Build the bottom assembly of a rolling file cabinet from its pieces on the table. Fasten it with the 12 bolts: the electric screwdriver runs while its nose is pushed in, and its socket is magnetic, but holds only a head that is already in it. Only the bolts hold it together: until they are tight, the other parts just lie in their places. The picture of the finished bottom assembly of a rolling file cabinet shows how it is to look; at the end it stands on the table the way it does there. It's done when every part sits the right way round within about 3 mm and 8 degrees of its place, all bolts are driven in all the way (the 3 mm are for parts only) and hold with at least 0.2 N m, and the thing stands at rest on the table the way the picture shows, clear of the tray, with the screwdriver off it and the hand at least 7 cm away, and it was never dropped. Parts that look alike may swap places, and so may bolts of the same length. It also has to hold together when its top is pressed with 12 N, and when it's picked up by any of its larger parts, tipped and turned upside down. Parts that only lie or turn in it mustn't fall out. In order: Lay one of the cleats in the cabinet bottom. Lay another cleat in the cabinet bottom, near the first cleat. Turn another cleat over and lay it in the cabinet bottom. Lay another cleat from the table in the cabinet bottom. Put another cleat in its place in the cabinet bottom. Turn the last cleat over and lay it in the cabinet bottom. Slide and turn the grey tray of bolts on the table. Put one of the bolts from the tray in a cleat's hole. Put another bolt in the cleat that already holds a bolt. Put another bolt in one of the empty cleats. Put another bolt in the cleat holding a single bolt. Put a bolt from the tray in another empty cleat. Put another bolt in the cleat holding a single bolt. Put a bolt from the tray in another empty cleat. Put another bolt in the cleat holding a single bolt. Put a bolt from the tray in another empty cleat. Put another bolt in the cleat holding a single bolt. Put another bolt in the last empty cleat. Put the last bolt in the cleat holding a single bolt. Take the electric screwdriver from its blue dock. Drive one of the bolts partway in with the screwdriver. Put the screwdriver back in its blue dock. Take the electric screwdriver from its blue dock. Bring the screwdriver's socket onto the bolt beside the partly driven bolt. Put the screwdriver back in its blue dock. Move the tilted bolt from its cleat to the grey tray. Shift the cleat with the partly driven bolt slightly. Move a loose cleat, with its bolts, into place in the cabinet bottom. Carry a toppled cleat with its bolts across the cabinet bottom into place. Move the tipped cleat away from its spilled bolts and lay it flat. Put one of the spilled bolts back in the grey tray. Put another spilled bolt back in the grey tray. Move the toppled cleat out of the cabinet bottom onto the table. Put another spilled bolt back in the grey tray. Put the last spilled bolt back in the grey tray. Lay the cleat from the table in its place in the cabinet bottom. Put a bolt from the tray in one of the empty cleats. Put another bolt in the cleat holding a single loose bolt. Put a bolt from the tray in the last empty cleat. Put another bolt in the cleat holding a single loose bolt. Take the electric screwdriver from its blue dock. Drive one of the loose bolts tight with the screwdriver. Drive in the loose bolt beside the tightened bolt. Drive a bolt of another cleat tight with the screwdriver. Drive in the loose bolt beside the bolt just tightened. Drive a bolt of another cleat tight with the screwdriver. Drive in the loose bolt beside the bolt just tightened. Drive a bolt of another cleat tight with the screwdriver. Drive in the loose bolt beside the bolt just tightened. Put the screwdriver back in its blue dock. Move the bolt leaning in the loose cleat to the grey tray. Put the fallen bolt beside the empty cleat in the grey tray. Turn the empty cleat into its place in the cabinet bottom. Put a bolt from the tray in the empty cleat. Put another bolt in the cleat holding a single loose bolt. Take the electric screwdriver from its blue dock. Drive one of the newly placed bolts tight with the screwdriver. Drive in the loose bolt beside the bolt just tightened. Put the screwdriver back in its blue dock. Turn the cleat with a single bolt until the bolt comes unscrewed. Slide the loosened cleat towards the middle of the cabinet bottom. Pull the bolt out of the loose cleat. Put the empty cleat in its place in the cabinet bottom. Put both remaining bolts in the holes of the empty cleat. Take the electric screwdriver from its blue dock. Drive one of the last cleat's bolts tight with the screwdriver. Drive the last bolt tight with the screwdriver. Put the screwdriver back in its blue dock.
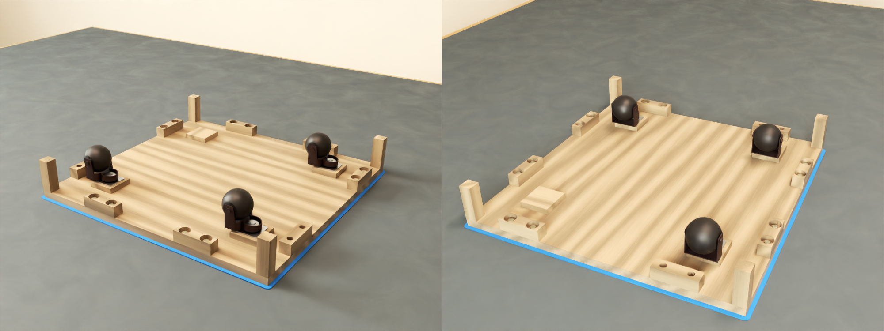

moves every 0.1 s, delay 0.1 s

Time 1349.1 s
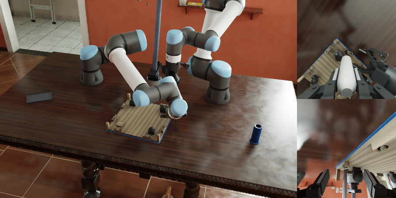C534 R533756586495571570400500493070 L532717600500600500542501409029

hold
hold
hold
hold
hold
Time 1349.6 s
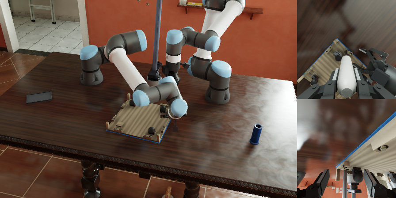C534 R533756586495571570400500493070 L532717600500600500542501409029

hold
hold
hold
hold
hold
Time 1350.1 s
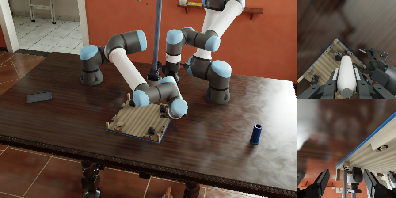C534 R533756586495571570400500493070 L532717600500600500542500409029

hold
hold
hold
hold
hold
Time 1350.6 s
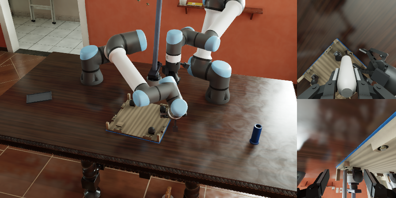C534 R533756586495571570400500493070 L532717600500600500542500409029

hold
hold
hold
hold
hold
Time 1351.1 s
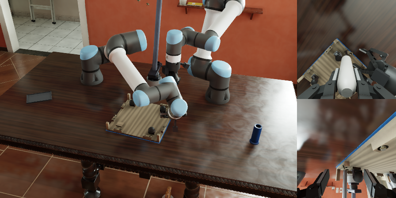C534 R533756586495571570400500493070 L532717600500600500542500409029

hold
hold
hold
hold
hold
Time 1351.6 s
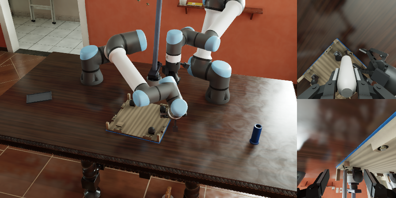C534 R533756586495571570400500493070 L532717600500600500542500409029

hold
hold
hold
hold
hold
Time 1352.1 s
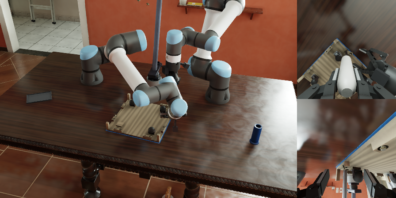C534 R533756586495571570400500493070 L532717600500600500542500409029

hold
hold
hold
hold
hold
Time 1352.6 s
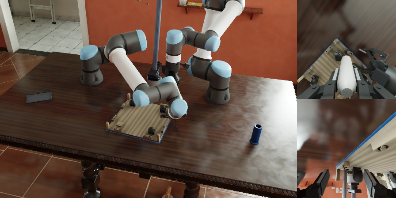C534 R533756586495571570400500493070 L532717600500600500542501409029

hold
hold
hold
hold
hold
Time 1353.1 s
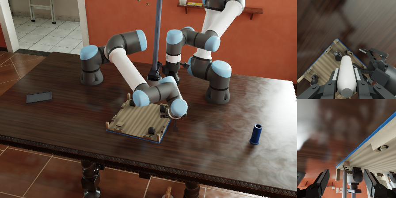C534 R533756586495571570400500493070 L532717600500600500542500409029

hold
hold
hold
hold
hold
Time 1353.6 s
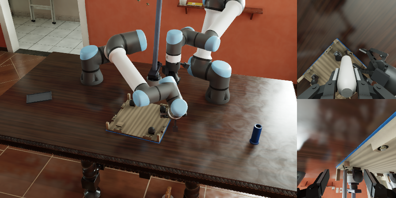C534 R533756586495571570400500493070 L532717600500600500542500409029

hold
L500499500
hold
L500498499
hold
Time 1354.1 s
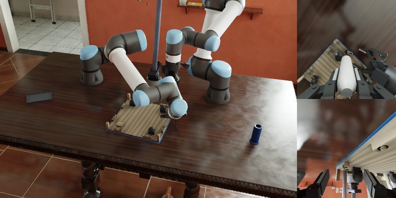C534 R533756586495571570400500493070 L532717600500600500542500409029

L500498500
hold
L500498500
L500498499
hold
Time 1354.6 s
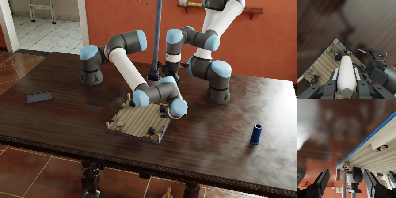C534 R533756586495571570400500493070 L532716600500600500542500409029

hold
L500499500
hold
hold
hold
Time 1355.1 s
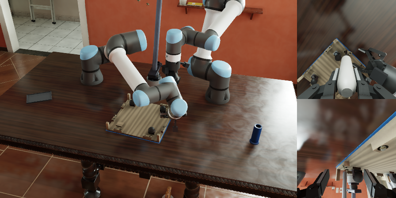C534 R533756586495571570400500493070 L532716599500600500542500409029

hold
hold
hold
hold
hold
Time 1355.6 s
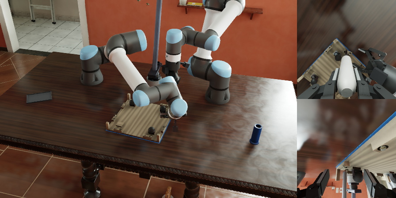C534 R533756586495571570400500493070 L532716599500600500542500409029

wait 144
L500498500
L500497500
L500495500
L500492500
L501489500
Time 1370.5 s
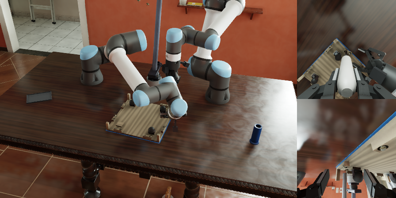C534 R533756586495571570400500493070 L532714599500600500542500409029

L502486501
L504484502
L508484504
L513484504
L518483503
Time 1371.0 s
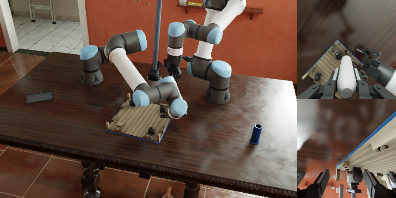C534 R533756586495571570400500493070 L536706601500600500542500409029

L524483502
L531484500
L536487496
L540488492
L541489488
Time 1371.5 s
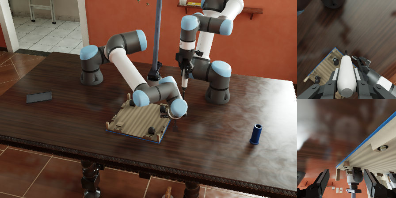C534 R533756586495571570400500493070 L553699600499600500542500409029

L543490485
L544491482
L544491478
L544490475
L543490473
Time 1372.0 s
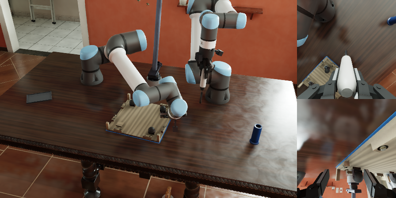C534 R533756586495571570400500493070 L576694589499600500542500409029

L543490471
L543490471
L544491471
L544492471
L544494470
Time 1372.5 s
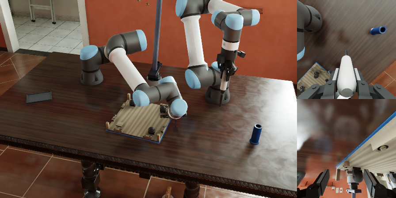C534 R533756586496571570400500493070 L599689574499600500542501409029

L543497471
L542499471499500499500
L543499471
L544499470
L541501471
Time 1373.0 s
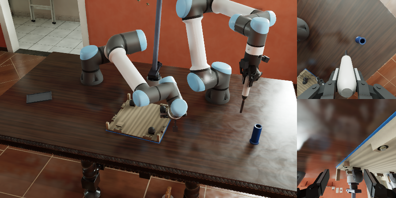C534 R533756586495571570400500493070 L622688558499600500542500409029

L537504473
L531506478
L523506483
L514505489499500500500
L506503494
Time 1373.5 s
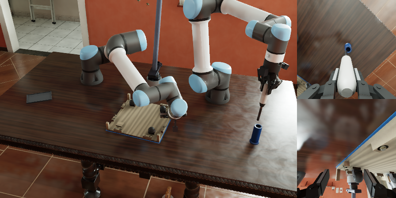C534 R533756586495571570400500493070 L637691547499600500542500409029

L502501497
hold
hold
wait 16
L500500500
L499502500
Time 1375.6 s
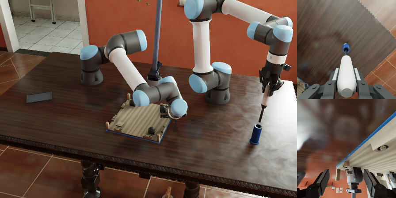C534 R533756586495571570400500493070 L638691547499600499542500409029

L499505500
L499509499
L499512499
L499513500
L500514500
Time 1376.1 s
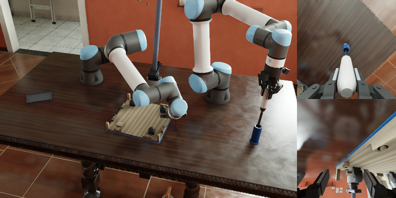C534 R533756586495571570400500493070 L637697546499600499542500409029

L500516501
L500520501
L500524500
L499528500
L499530500
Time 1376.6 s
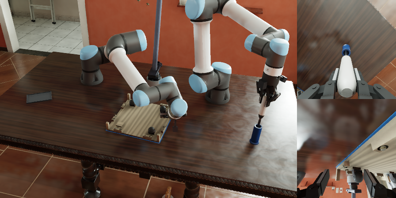C534 R533756586495571570400500493070 L637709547499600499542500409029

L499529500
L500523500
L500516500
L500510500
L500507500
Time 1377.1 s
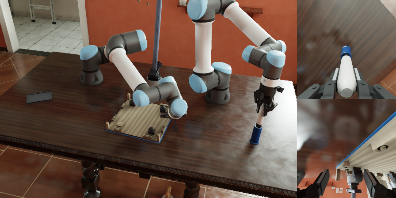C534 R533756586495571570400500493070 L637721547499600499542500409029

L500504499
L500502500
hold
hold
hold
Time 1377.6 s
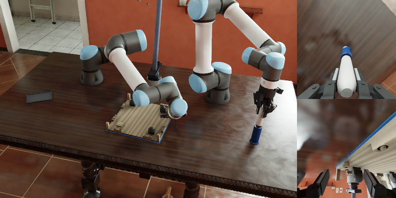C534 R533756586495571570400500493070 L637722546499600499542500409029

hold
hold
hold
L500502500500500500533
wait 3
L500499500499500500460
